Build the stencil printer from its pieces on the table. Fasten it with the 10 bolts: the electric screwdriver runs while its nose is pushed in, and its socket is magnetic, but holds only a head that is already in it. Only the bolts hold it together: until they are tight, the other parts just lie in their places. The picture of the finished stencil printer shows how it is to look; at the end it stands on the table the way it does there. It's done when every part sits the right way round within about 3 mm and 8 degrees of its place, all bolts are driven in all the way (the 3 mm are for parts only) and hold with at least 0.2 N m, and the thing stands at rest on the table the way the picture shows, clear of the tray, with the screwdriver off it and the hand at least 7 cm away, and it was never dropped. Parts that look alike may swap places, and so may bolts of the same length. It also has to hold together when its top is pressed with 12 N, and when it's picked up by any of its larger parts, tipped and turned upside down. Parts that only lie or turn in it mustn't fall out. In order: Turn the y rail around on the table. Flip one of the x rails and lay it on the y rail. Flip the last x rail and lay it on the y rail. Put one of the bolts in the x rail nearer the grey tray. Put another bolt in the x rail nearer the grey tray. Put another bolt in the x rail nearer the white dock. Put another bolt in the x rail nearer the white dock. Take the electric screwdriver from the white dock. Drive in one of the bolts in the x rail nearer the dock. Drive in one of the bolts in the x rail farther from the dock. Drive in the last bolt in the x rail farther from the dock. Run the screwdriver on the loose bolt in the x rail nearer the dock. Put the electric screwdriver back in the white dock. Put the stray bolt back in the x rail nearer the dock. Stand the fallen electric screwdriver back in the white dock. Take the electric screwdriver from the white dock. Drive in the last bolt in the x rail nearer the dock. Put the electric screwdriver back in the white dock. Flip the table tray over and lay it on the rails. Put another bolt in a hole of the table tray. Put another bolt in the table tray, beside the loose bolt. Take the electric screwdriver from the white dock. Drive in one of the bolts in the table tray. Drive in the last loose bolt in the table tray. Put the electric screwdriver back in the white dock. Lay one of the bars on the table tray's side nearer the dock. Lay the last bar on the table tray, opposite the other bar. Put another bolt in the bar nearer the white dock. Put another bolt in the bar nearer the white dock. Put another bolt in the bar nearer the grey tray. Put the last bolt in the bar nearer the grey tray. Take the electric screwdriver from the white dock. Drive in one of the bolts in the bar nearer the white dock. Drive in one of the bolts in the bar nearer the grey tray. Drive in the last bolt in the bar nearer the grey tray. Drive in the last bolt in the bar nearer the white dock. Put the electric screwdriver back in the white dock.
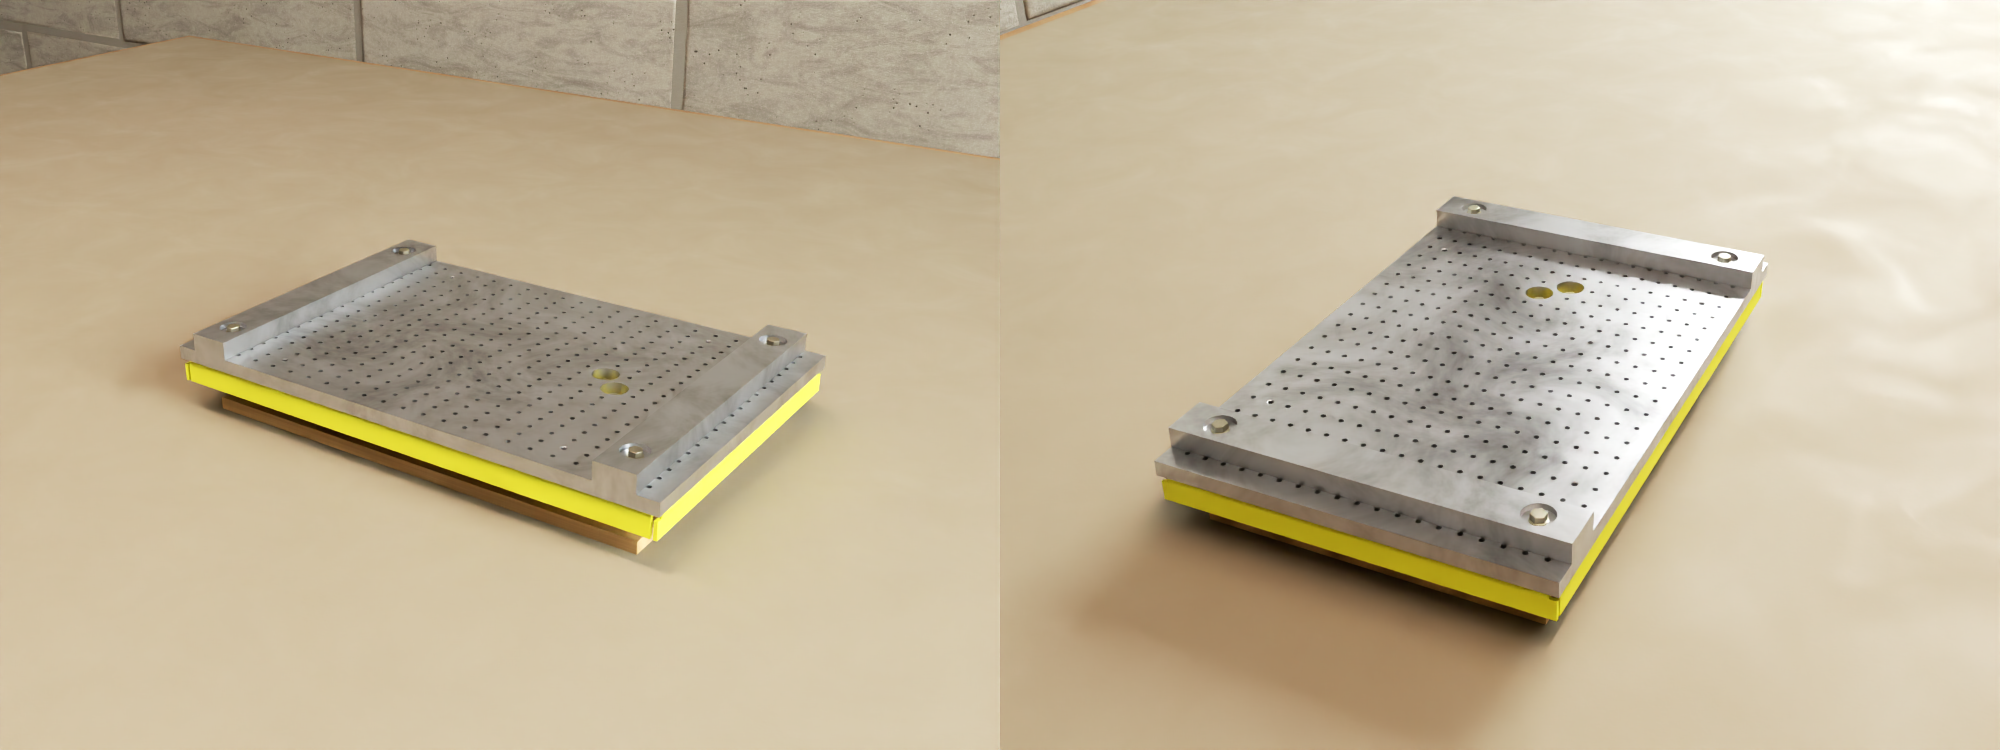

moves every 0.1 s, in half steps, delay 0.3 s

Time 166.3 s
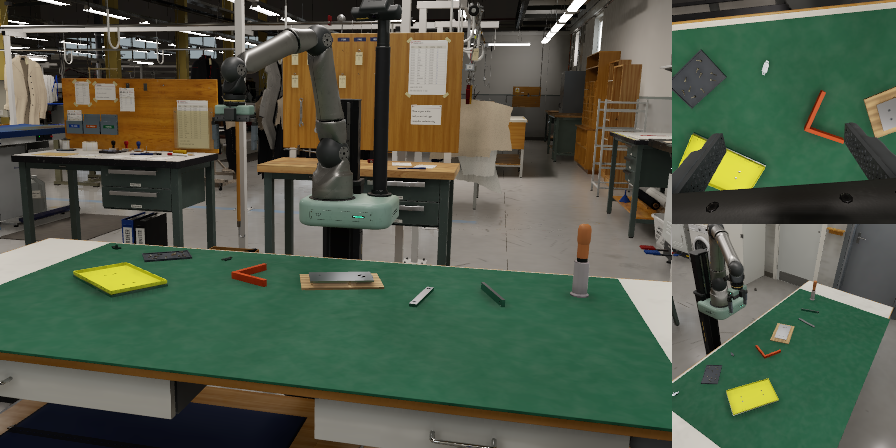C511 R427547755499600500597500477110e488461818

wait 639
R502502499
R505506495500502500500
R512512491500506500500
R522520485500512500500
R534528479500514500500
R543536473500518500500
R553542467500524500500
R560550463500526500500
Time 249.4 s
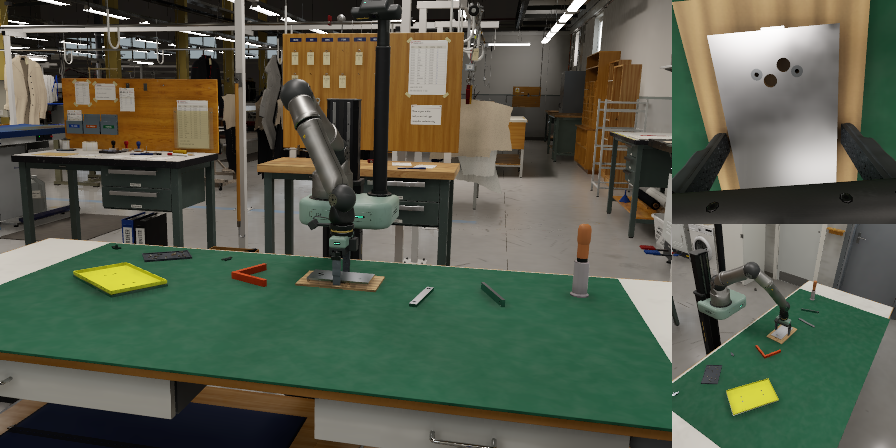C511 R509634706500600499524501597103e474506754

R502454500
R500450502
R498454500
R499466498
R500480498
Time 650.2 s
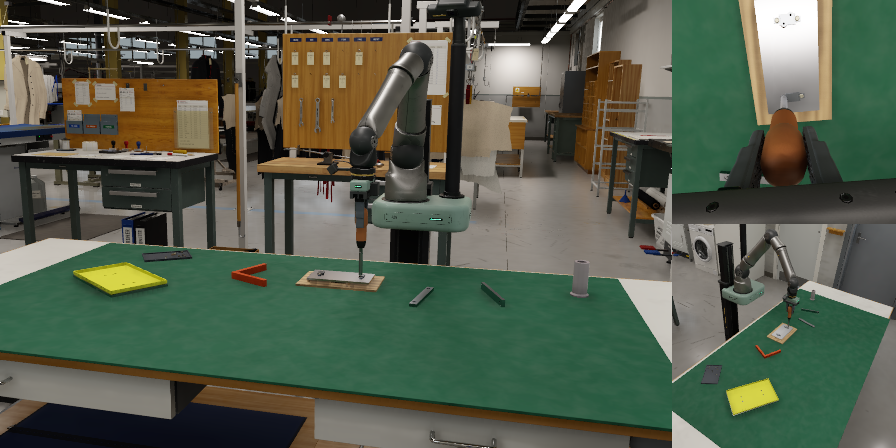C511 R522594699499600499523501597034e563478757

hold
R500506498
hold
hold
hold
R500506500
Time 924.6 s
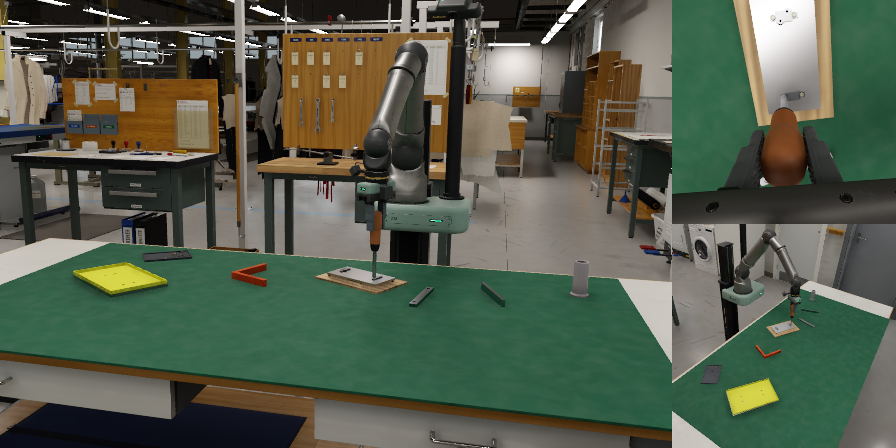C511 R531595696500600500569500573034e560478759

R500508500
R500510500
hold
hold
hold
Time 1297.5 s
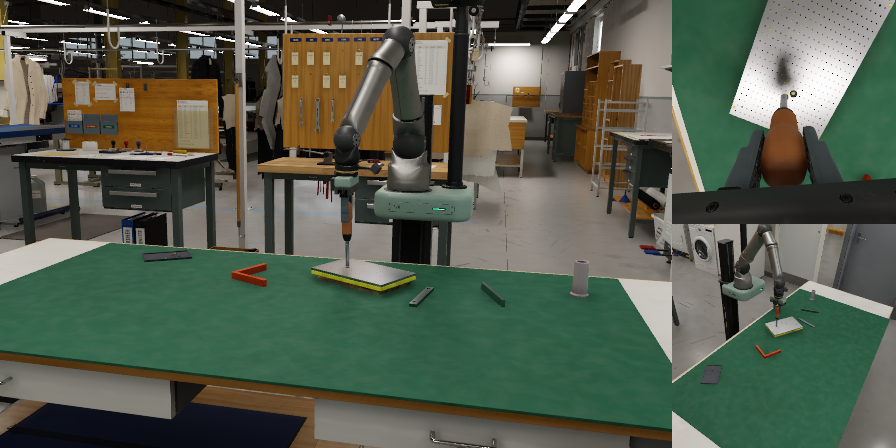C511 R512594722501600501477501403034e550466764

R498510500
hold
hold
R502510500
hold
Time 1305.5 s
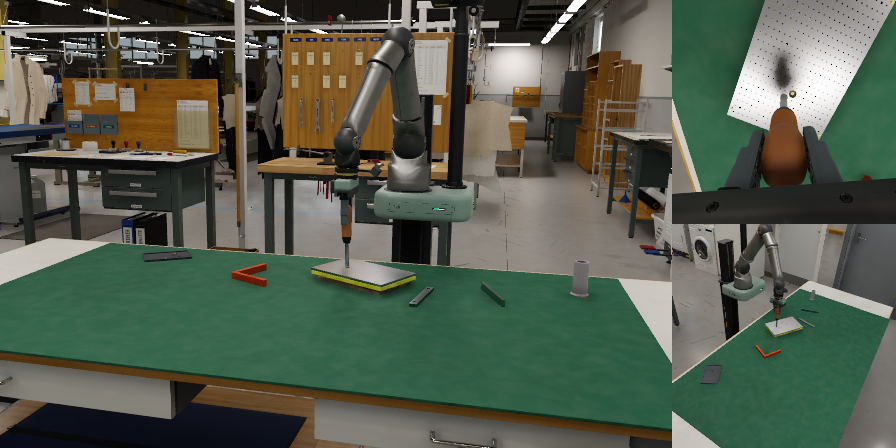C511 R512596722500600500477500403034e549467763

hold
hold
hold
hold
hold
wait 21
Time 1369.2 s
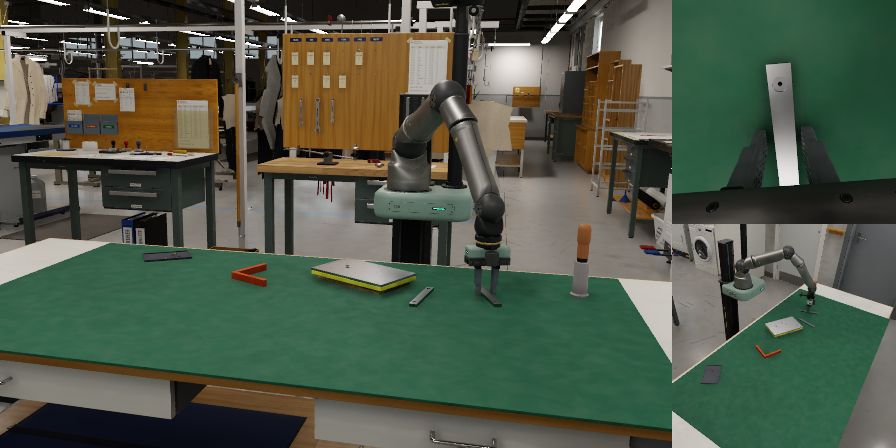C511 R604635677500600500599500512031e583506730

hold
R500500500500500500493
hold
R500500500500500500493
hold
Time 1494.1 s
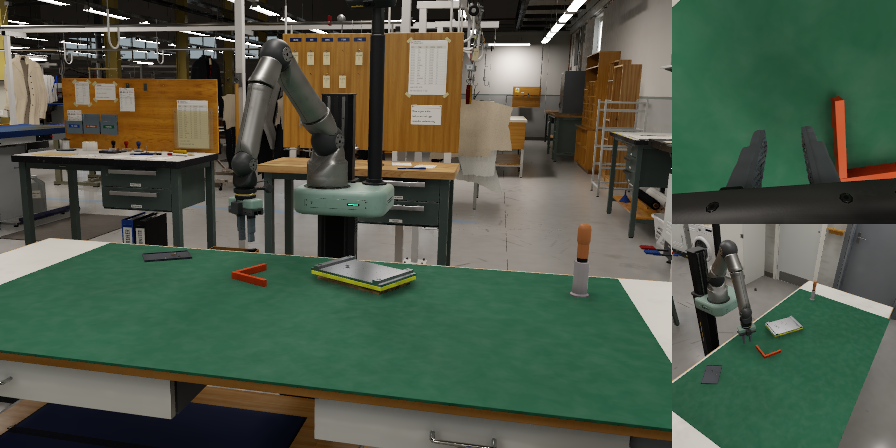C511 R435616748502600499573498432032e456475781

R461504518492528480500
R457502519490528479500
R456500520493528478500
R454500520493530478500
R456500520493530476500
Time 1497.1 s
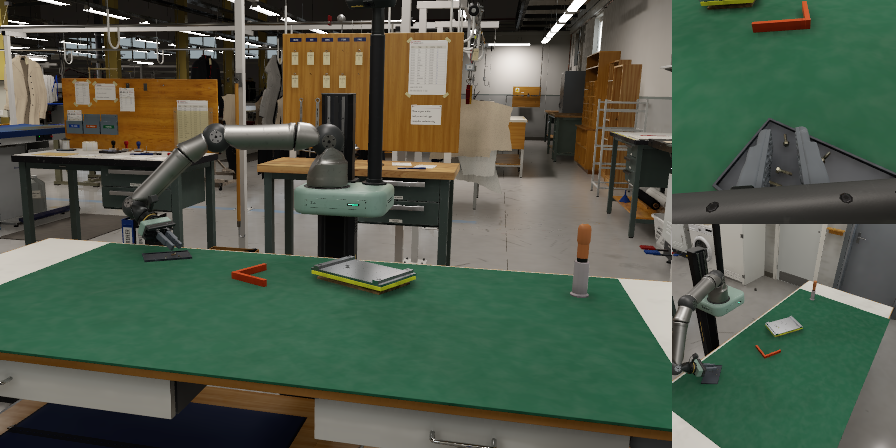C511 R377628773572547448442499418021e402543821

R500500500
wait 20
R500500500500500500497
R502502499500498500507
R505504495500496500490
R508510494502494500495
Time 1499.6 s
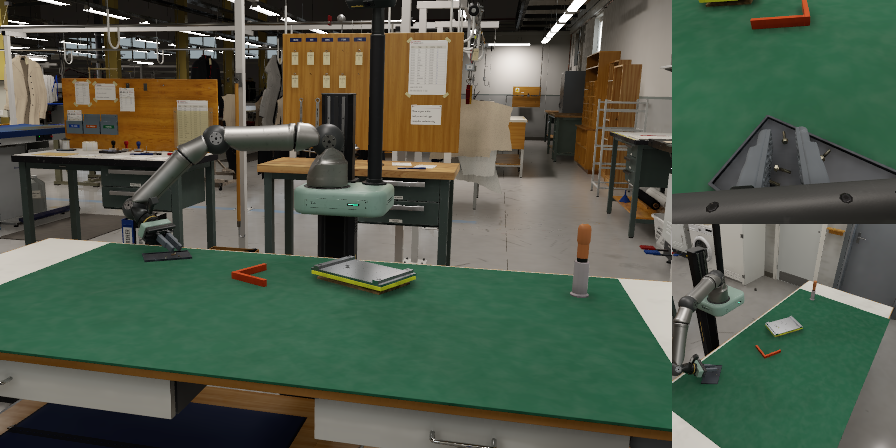C511 R377629773572547448442499418021e402544821

R512514493500494500500
R512514493500494500500
R508512494500494500500
R503508495
R502506499
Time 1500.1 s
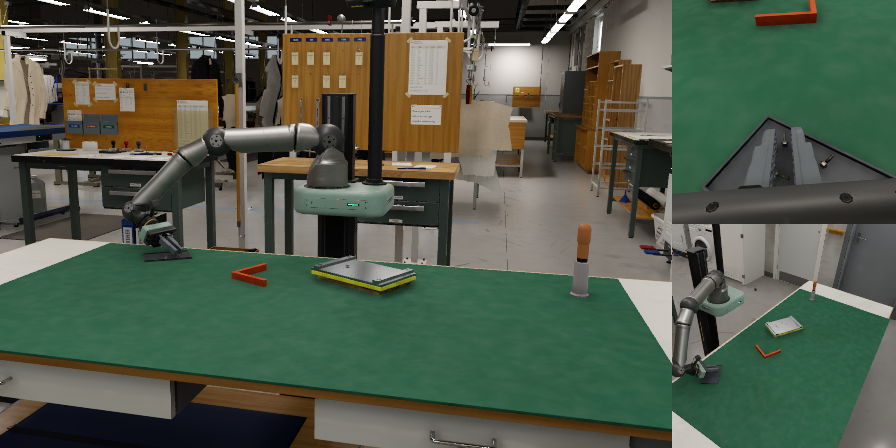C511 R379632771574547452446499416013e403546819

R500502500500500500503
hold
R500502502500500500495
hold
R500502500
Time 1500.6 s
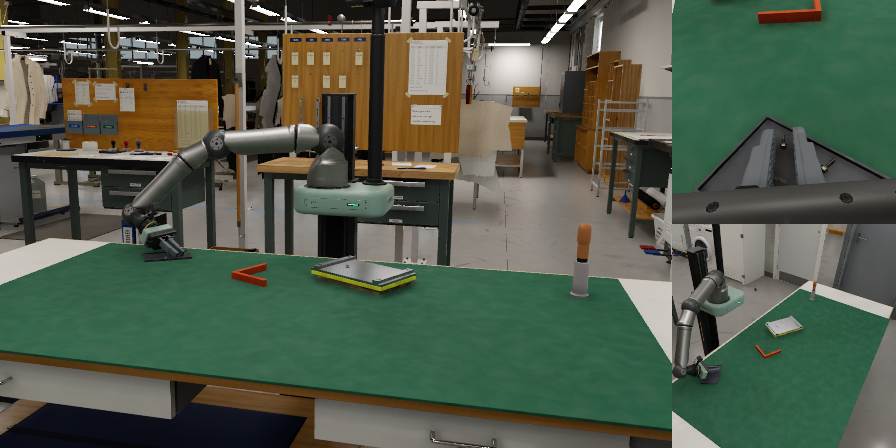C511 R380633770575547453448499415016e403548817

hold
hold
hold
hold
hold
hold
hold
hold
hold
hold
hold
R500504500
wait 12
R500504502502500500489
hold
R502504500
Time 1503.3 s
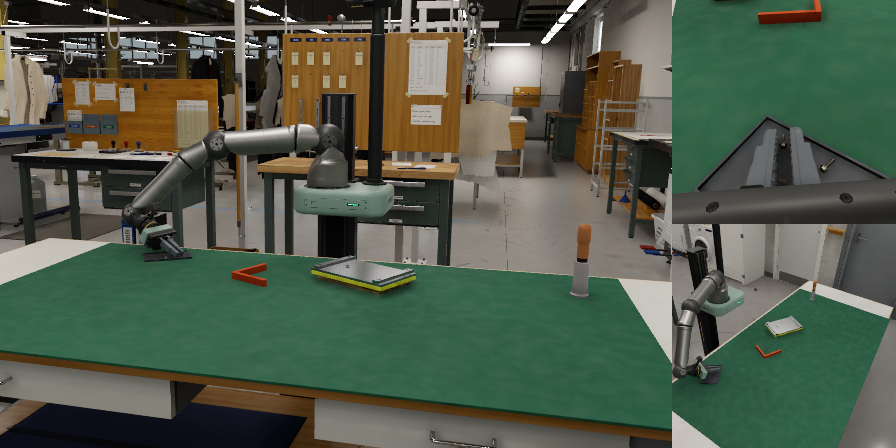C511 R380633770575546453448499415011e403548817

hold
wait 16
R502502500
R502498500
R502490500
R503478497500500502500
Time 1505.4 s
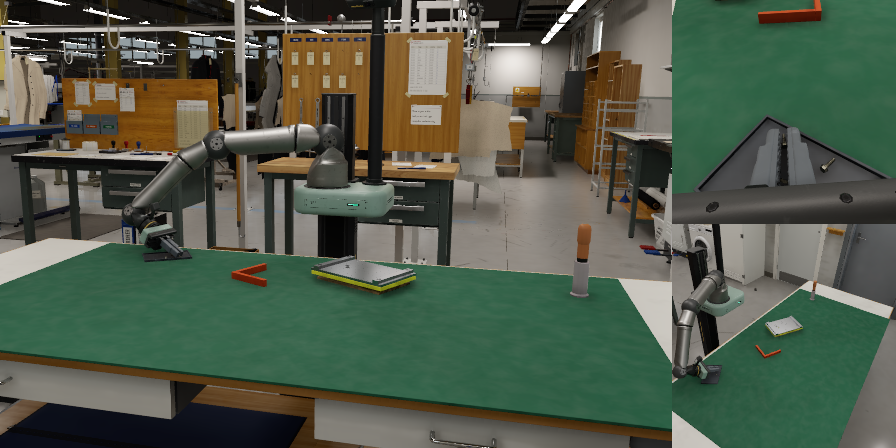C511 R380633770575547454448499415006e403548817

R508466494501500504500
R517454490505500505500
R526448484508500508500
R538448476510500511500
R552450469511500513500
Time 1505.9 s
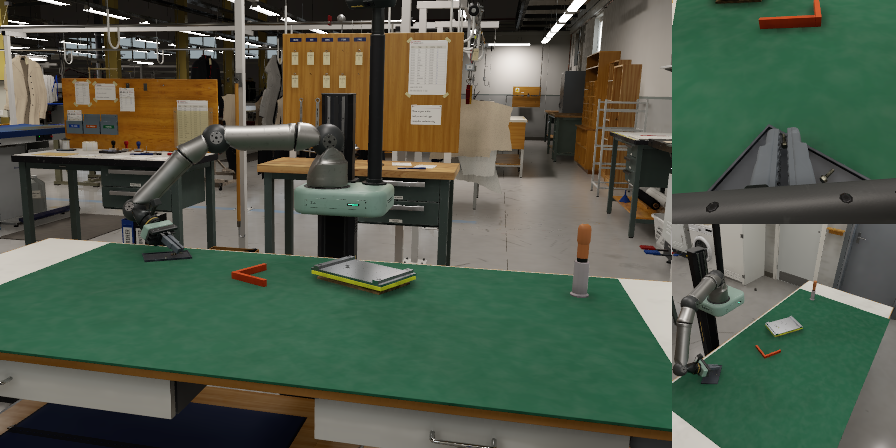C511 R381628770574548454448499415006e403541817

R564458464513502515500e536392480
R574468458515502516500
R579482453515500516500
R584492450514500518500
R588496449514500518500
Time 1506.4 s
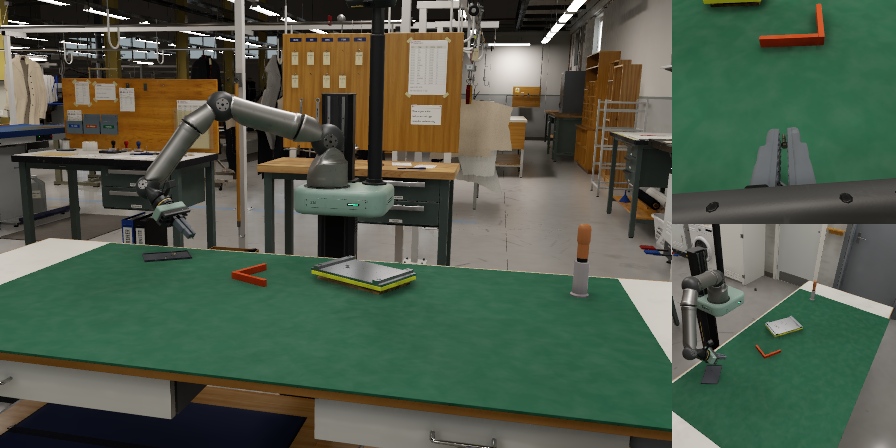C511 R393615762568561458447501415006e409513813

R590496447514500518500
R587498446515502516500
R584498450515502516500
R584500450514502518500
R587500446512502517500
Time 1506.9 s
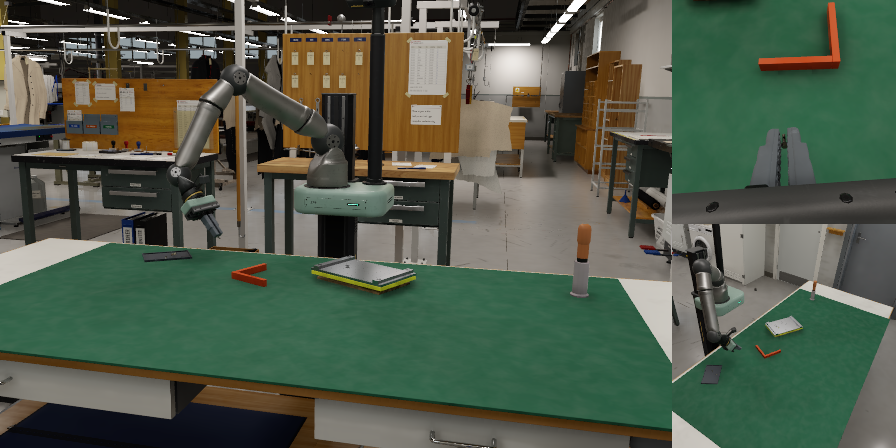C511 R417612748556576467446504416006e423493800

R589496447512500517500
R590494449514500518500
R592496450514502518500
R590498447512502517500
R587500444512502517500
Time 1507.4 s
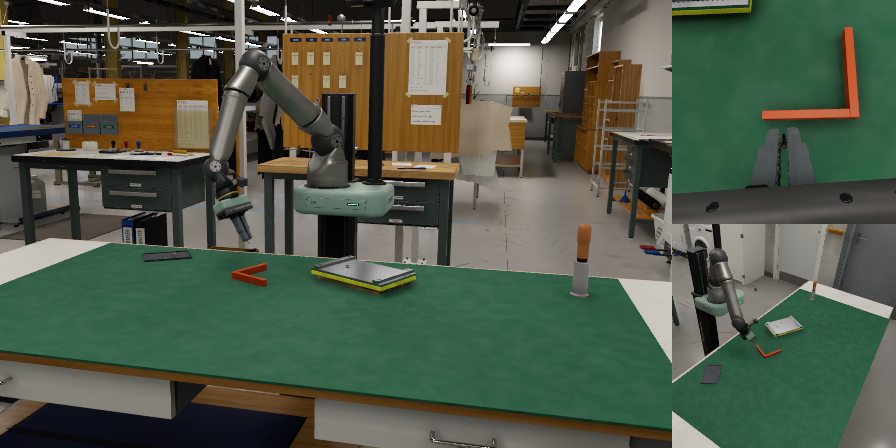C511 R441612734542588478444506418006e442482786

R585500444514502520500
R585498446514502520500
R586496448512502517500
R588498449512502517500
R589500447512502519500e608522468
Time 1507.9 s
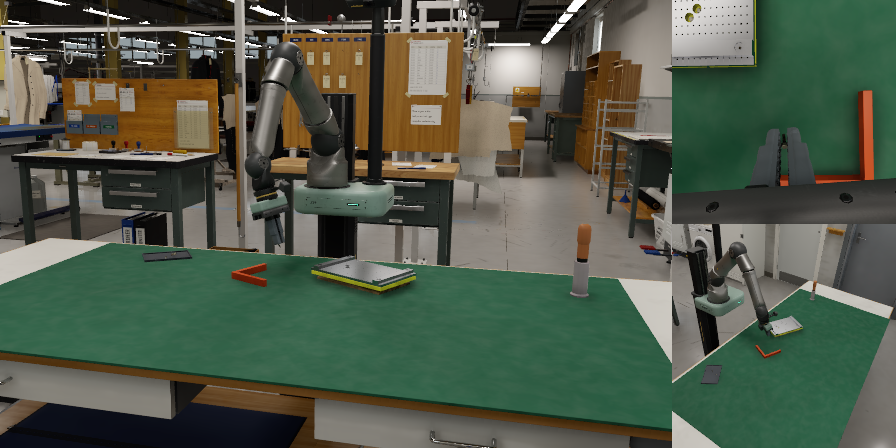C511 R466611719526596489441507420006e469478770

R589500445512502519500
R585498446512502519500
R587498444512502519500
R589500447512502517500
R590502449512502517500
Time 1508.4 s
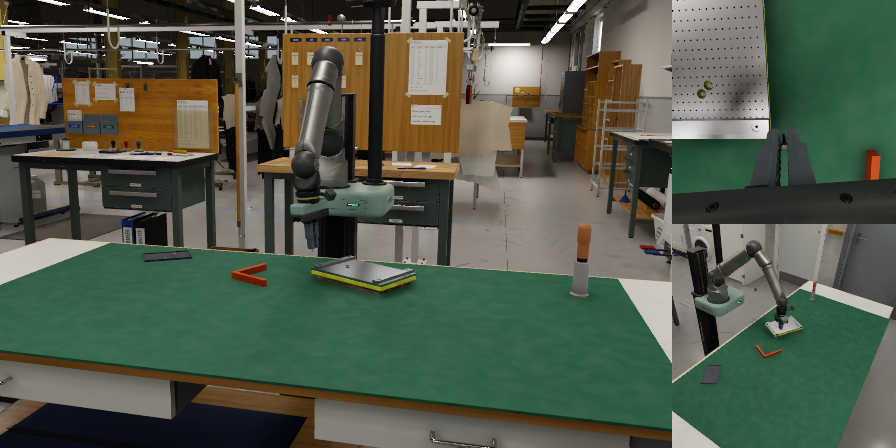C511 R489611706510599500439506421006e500483760

R590504451510502519500
R587504453510502519500
R578508455510502517500
R567516458509502514500
R555522466505502512500
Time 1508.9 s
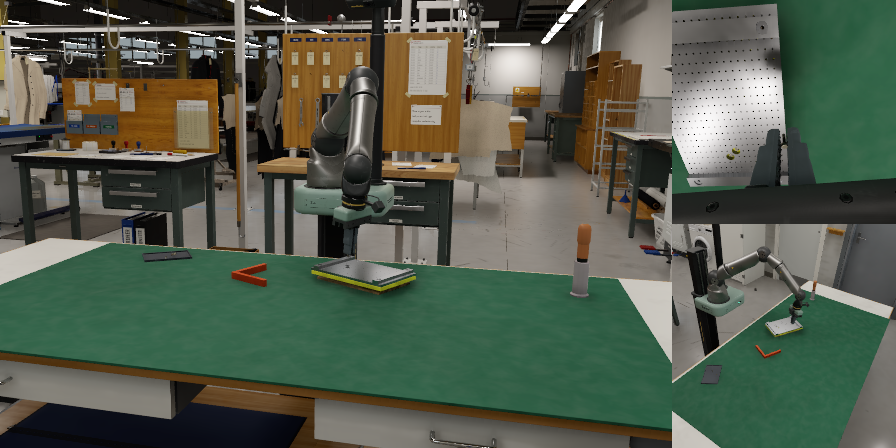C511 R516611690491599513436504423006e525498754

R541526475504500507500
R526528484503500505500
R512530491
R505524495500500500500
R500516498
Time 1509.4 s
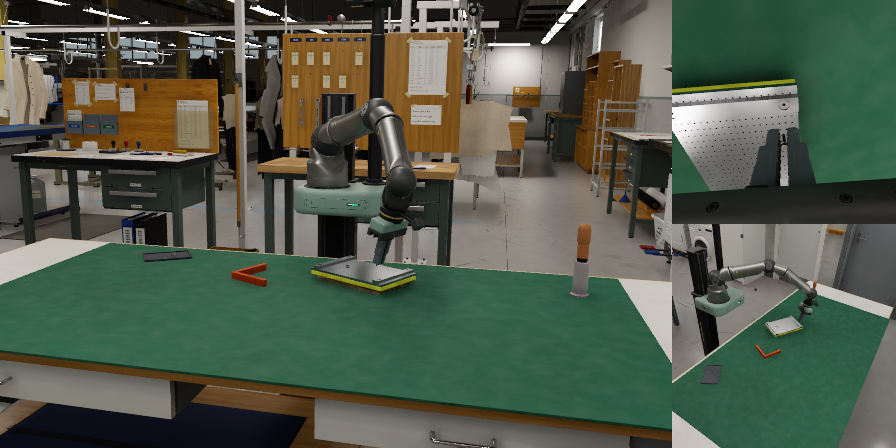C511 R534615680478595521434501425006e535521748

R498508500
hold
hold
hold
hold
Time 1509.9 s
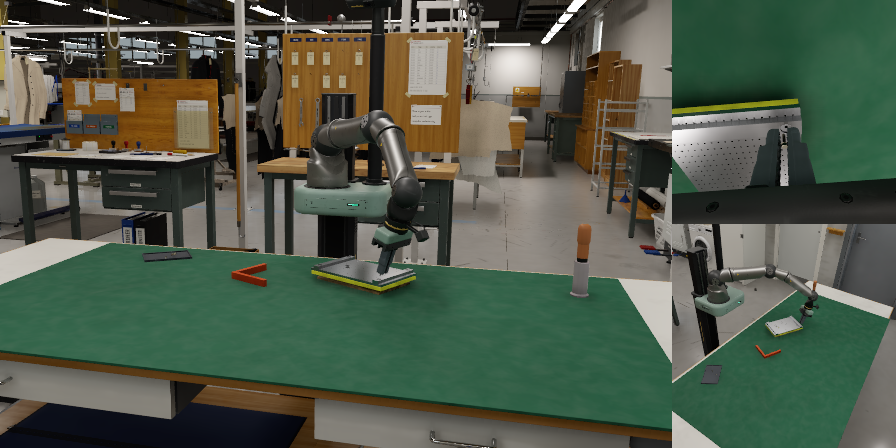C511 R535621678477595521434501425006e535528747

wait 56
R500504500500500502500
R500506500
R498510500497500503500
R496512499495500505500
R498510500
R498506500498500501500
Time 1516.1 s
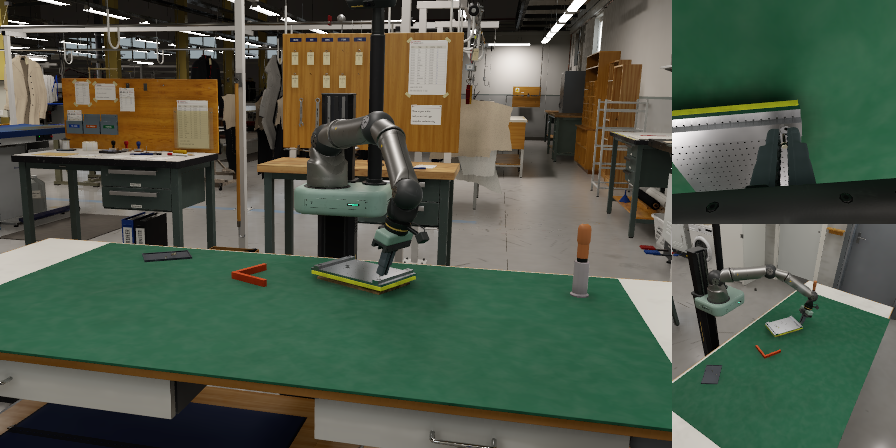C511 R535622678476595521434500425006e535529747

R498504500
R500504500
R500506500
hold
hold
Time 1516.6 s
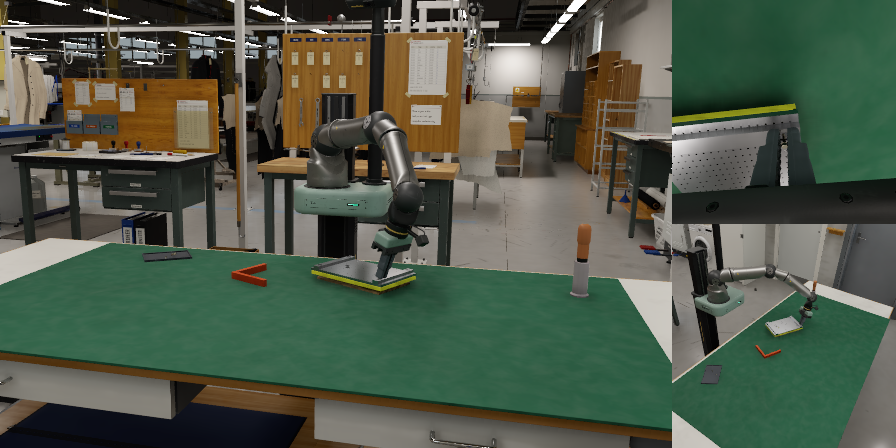C511 R534624678474595518434496425006e537529747

R500500500
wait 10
R500502500500500500515
R500502500500500500505
hold
hold
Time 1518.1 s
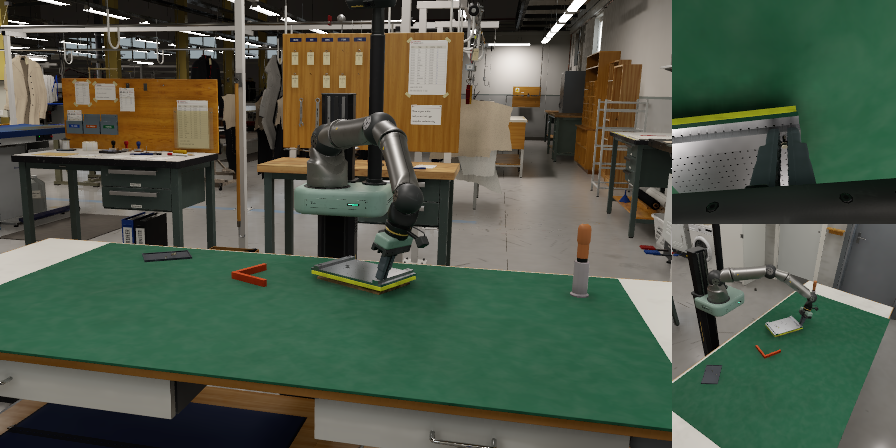C511 R534625678474595518434497425006e537529747

R500496500
R498482500
R498470500
R500466500
R502472500
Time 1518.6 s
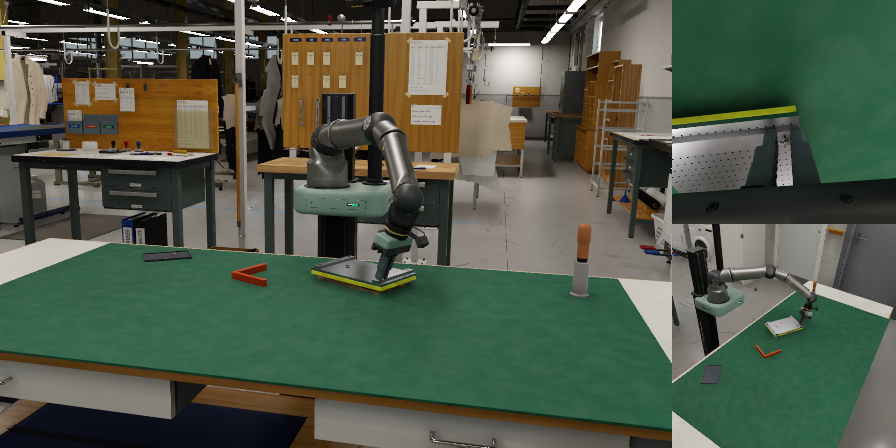C511 R534624678474595518434497425011e536529747

R502484500
hold
hold
hold
hold
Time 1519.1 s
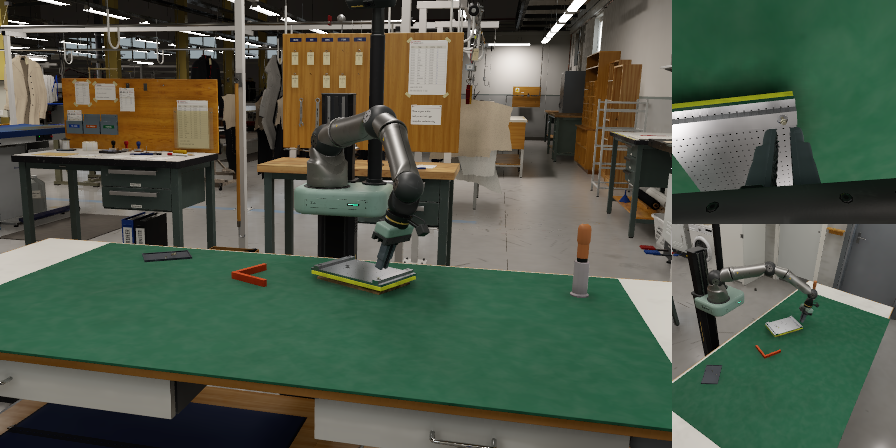C511 R535617678474595518434497425011e537524748

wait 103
R494500501
R485500501498500500500
R471500501494502499500
R455498500492504500500
R438500500488504499500
R426500499484506498504
R412498500484506498500
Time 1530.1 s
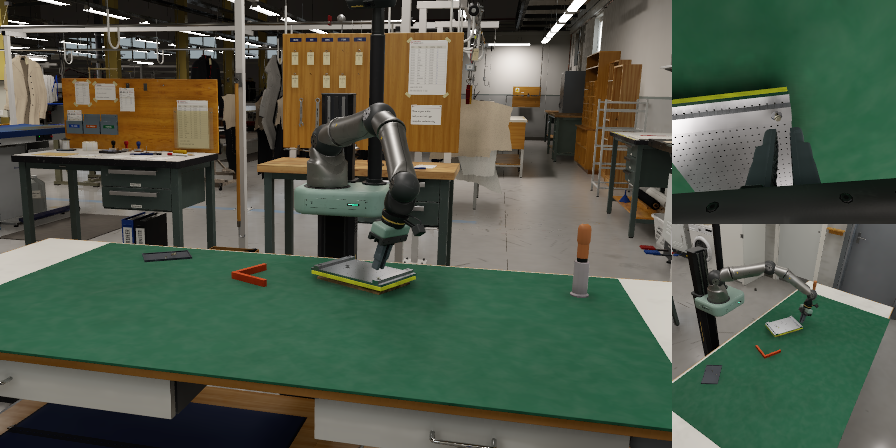C511 R531617678475595517434495425011e536522749

R400498499482506496500
R395498500481508495497
R397498500480508497500
R402500499480508497500
R402500497481508495500
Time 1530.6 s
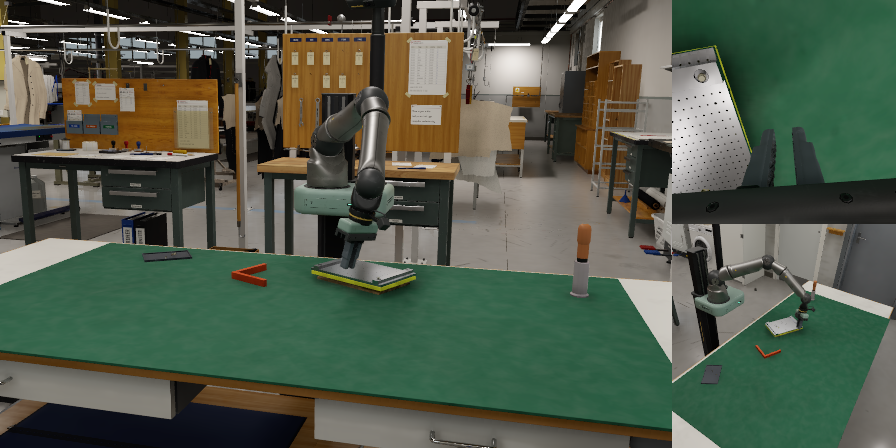C511 R509617678477597504430486430015e529509750

R400500497483508494500
R400500499483506494500
R402498499481506495505
R399494501481508495500
R401496501481508493500
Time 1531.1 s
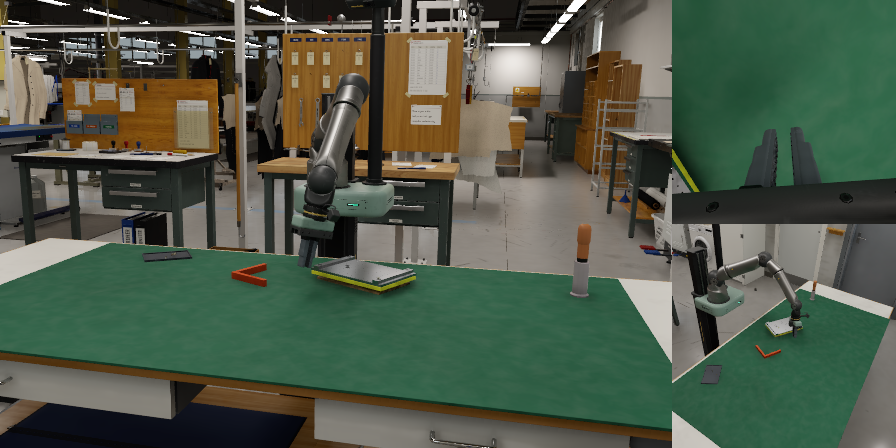C511 R481617678481597488424477440012e514501750

R399496501481508492500
R397496500481506492500e387492519
R397498500481506493500
R404500508481508493503
R413500519481508492500
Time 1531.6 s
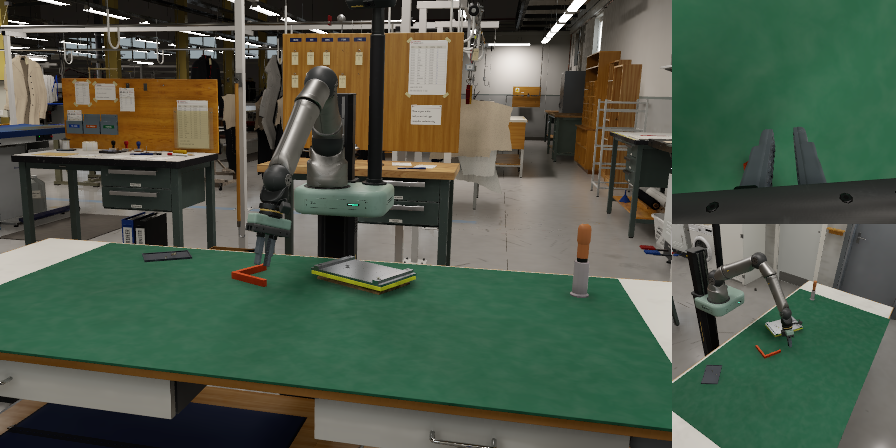C511 R455617677485595473419472449017e490496751

R420500535482506490496
R429500549482506490500
R438500563482506490500
R447500578484506490500
R449498587484506490500
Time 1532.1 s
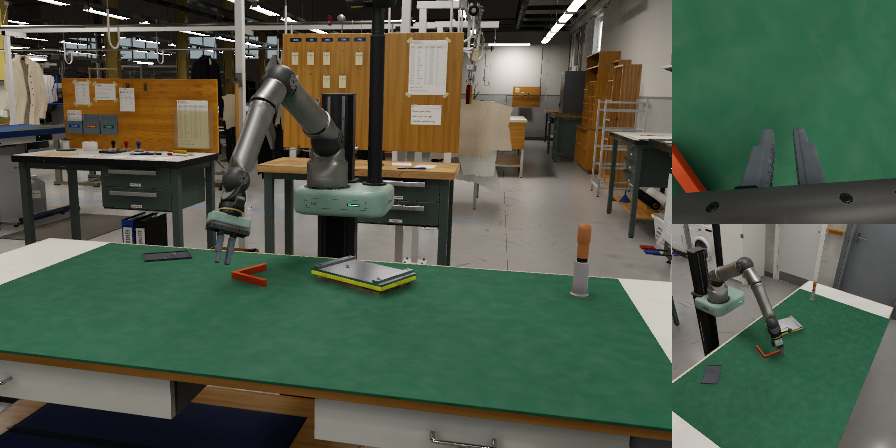C511 R427616682490589456413471461015e458495761

R452498589482504490500
R452500591482504488504
R449500593482506488500
R452500591482506488500
R452500591482504488500
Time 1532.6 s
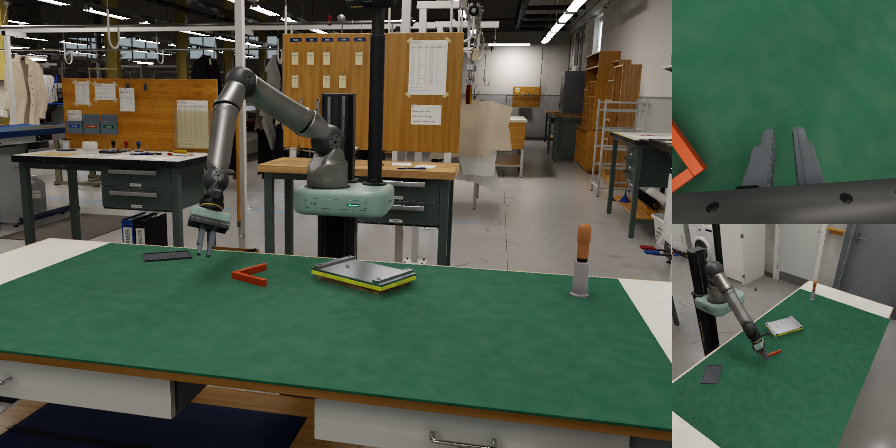C511 R411616703494582443408473471015e425497792

R454500590482504488500
R454500590482504488500
R456500590482504488503
R457502588483504486500e505564628
R453502587483504486496
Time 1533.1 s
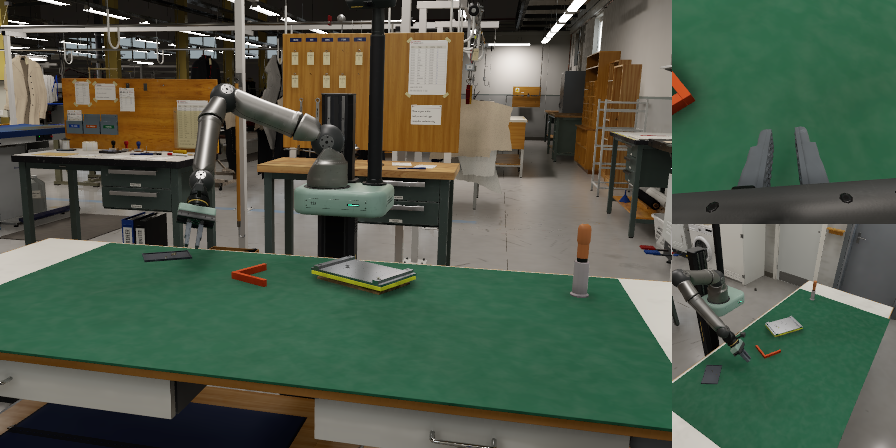C511 R398616728500572430404480479019e408510834

R450504589485502486497
R449506585485502486500
R447508576484502488500e522562571
R450516562486502489500
R456524549488502489500
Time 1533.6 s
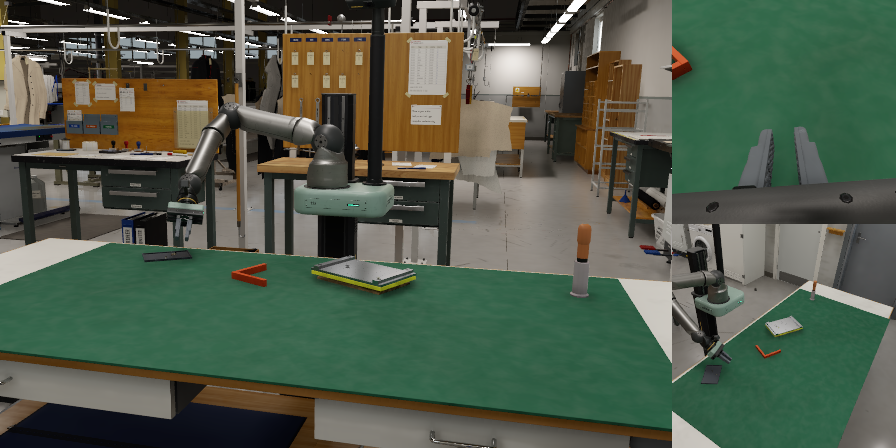C511 R385616753505559420402489485019e410527867

R462530530492502492500
R469536517495502495500
R481536504497500497500
R492532498
R497524497
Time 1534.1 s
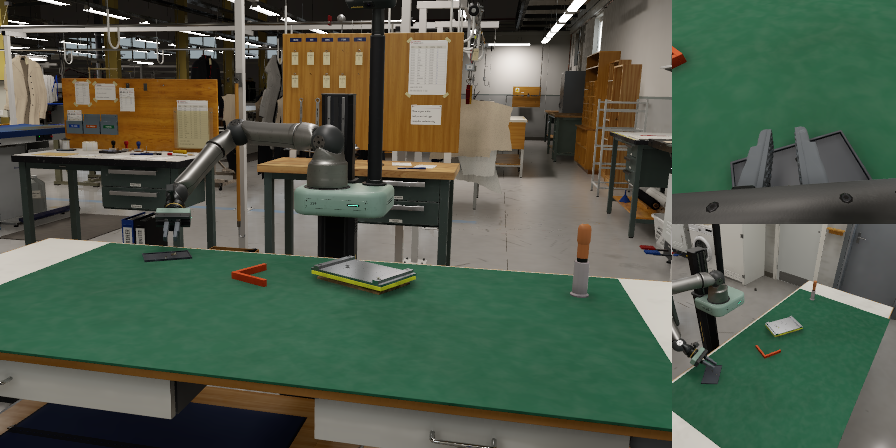C511 R372621769509548413401498488019e413542879

R498516500
R500510500
hold
R500500498
hold
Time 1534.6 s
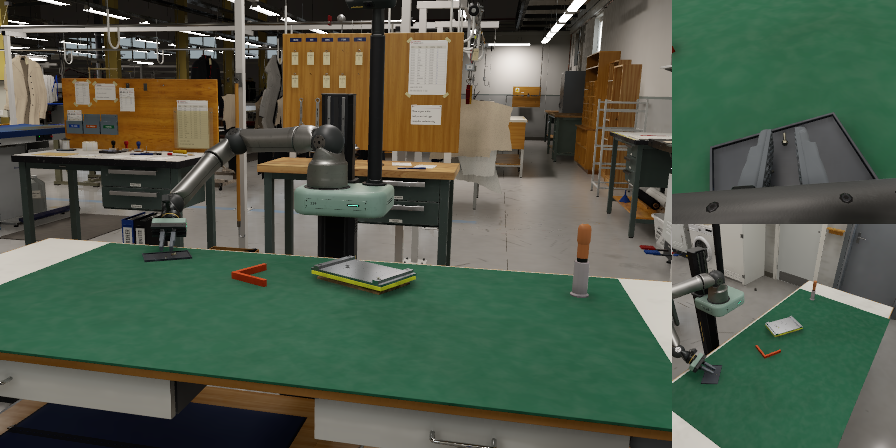C511 R369629770510547412401499488019e412549877

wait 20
R500500500500500500503
R501502496
R502506492500500500493
R503512488500498500500
R503514486
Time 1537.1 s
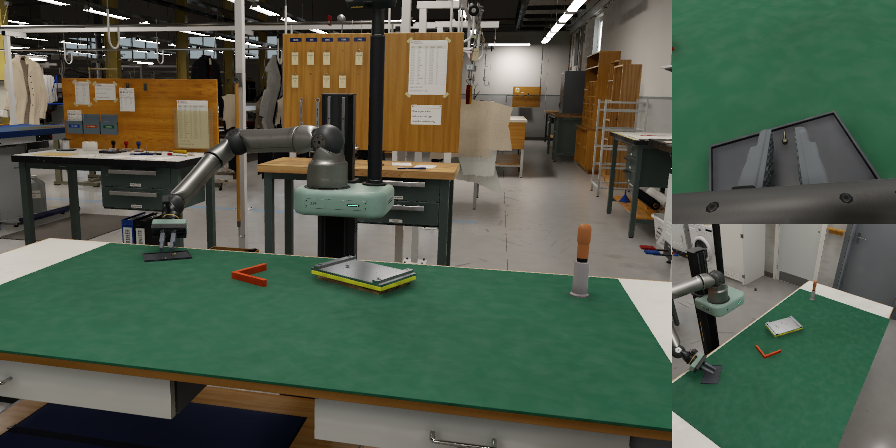C511 R369629769510547412401499488019e412550877

R501514488
R499512494
hold
R500504498500498500503
hold
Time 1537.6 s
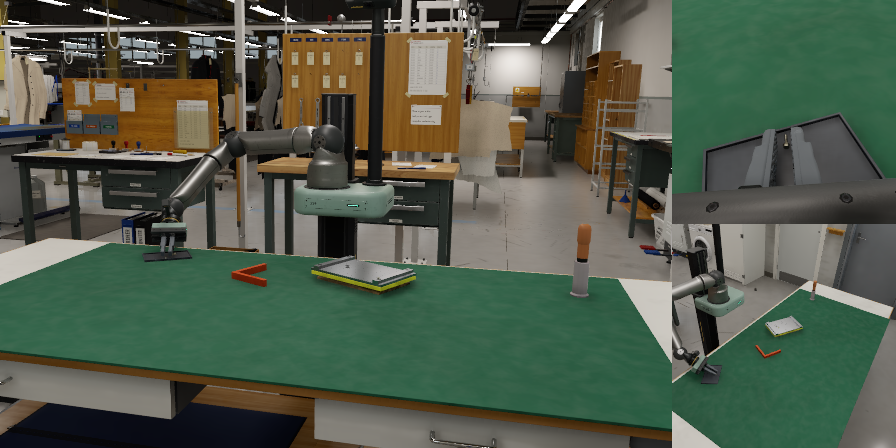C511 R370632766511547412401499487012e411552874

R500502500500500500495
hold
hold
hold
hold
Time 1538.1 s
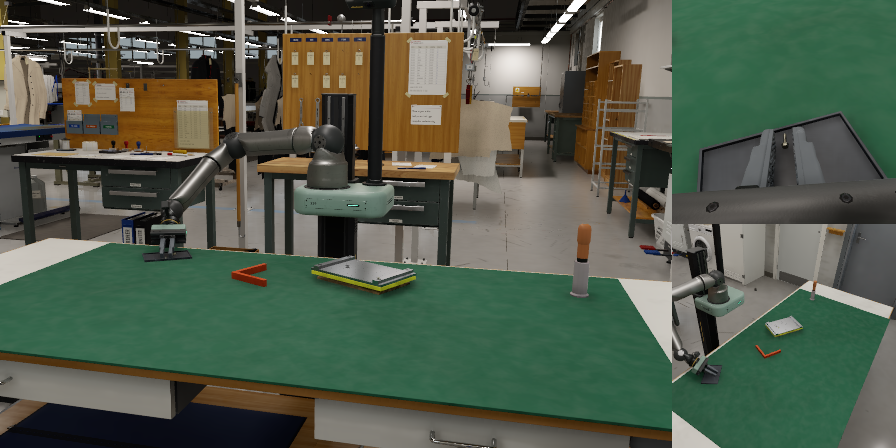C511 R370633766511547412401499487011e411553873

hold
hold
hold
hold
hold
hold
hold
hold
hold
R500504500
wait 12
R500504500502500500489
hold
hold
hold
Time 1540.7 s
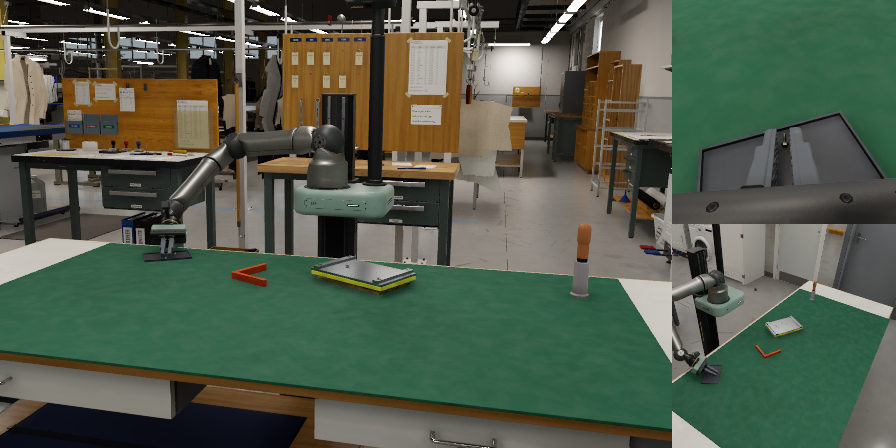C511 R369633766511546412401499487010e411553874

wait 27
R500500500
R500496500
R502486499
R507474497e504482509
R513462497503500503500
R520452492507498506500
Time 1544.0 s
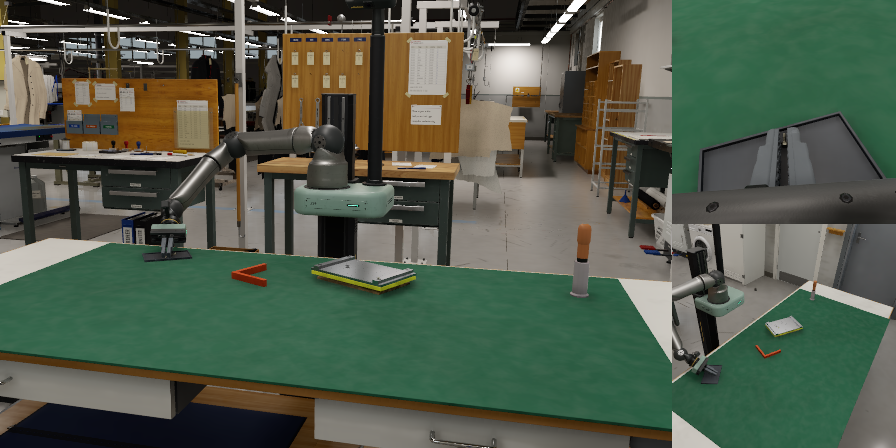C511 R370632766511547413401499487006e411552874

R531448483508498508500
R541446473510498509500
R550454461512498509500
R558462448514496511500
R562476439516496512500
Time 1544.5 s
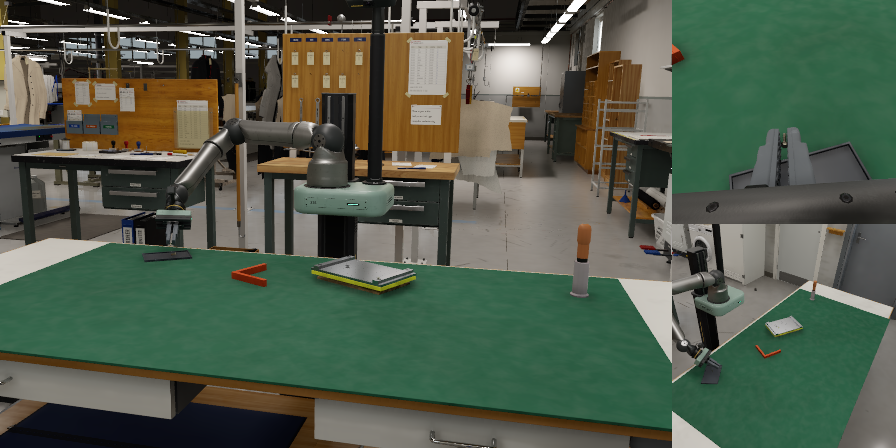C511 R376620763509552415401495486006e411540875

R566488431516496512500
R567494425516496512500
R565496425516496512500
R566496421516496512500
R568498420516496510500
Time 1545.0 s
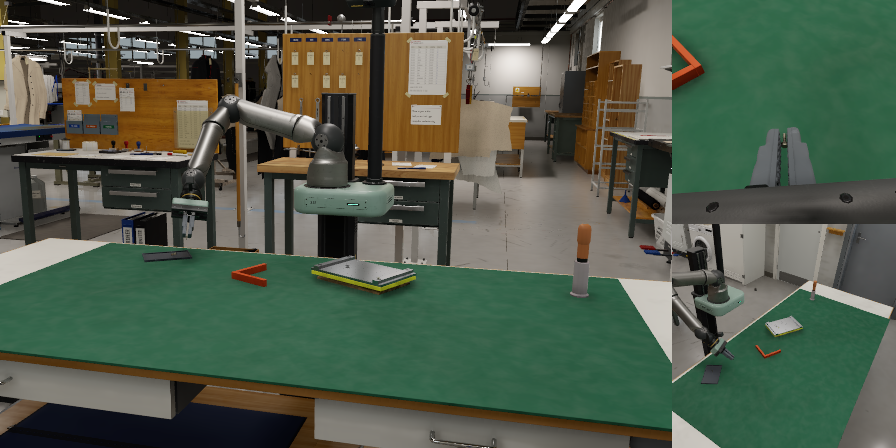C511 R392613747506564424403486481006e409519861

R569500418516496510500
R564500419516496512500
R562498422516496512500
R563496422516494510500
R563498424518494510500
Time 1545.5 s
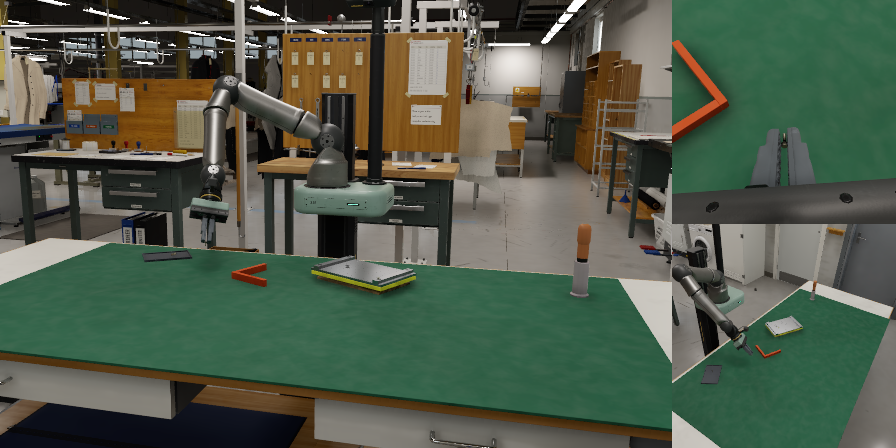C511 R409612727502575433405480475006e411502828

R563500422518494510500
R565500423516494510500
R564500427516494510500
R567498432516494510500
R572496437516494510500
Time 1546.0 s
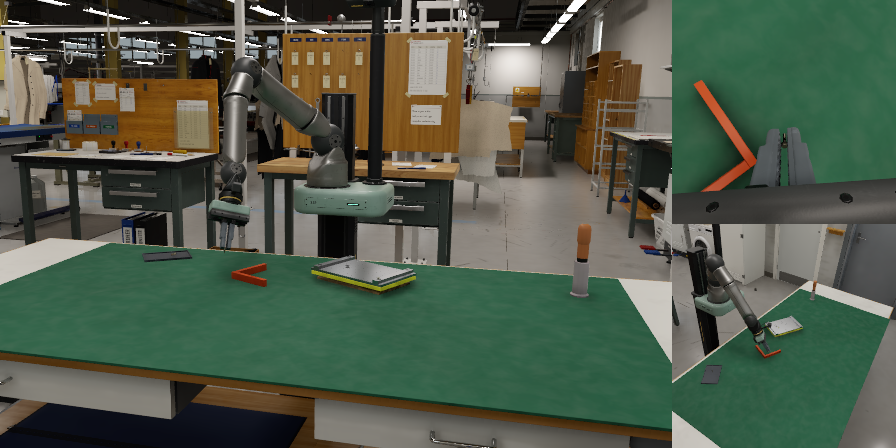C511 R429612703497585447409475466006e433489789

R579496451516494510500e647502426
R586500465519494508500
R590504484519494508500
R595502500517492508500
R598500511517492508500
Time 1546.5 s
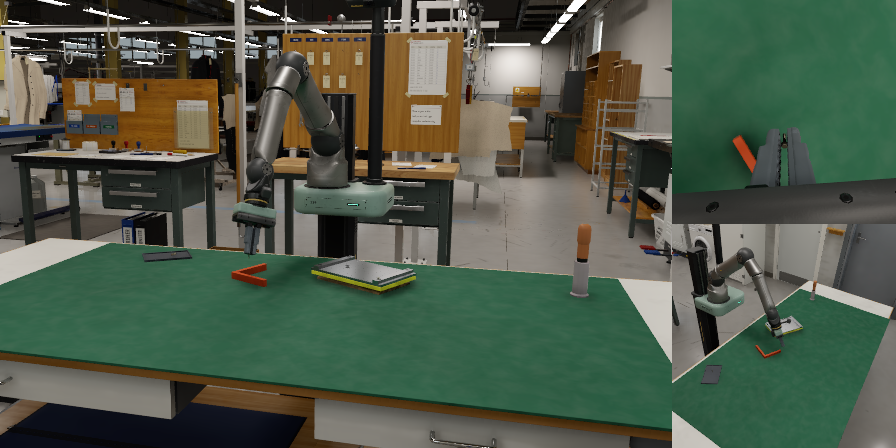C511 R449611686492591460414474457006e470486762

R599500517519494508500e609506499
R600502519519494507500
R600502519519492507500
R601500518519492507500
R601498518517492506500
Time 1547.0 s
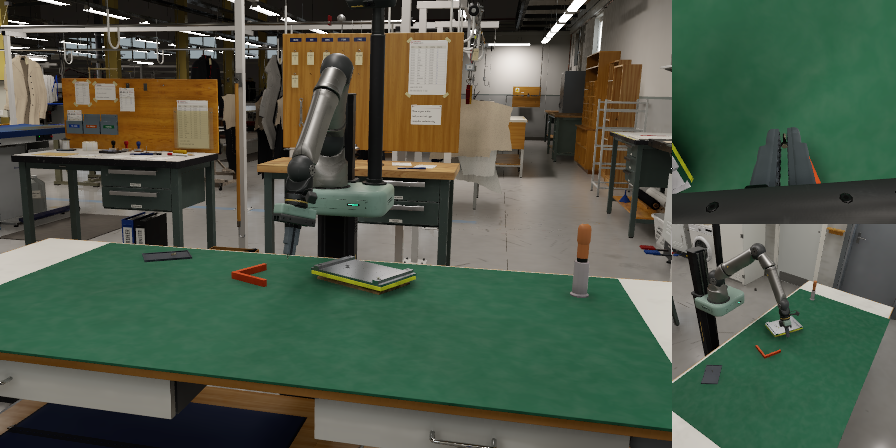C511 R476612688487596475419475447006e504487757

R599498517518494504500
R598500519519494505500
R598502519519492505500
R596502519518492504500
R599502517518492502500
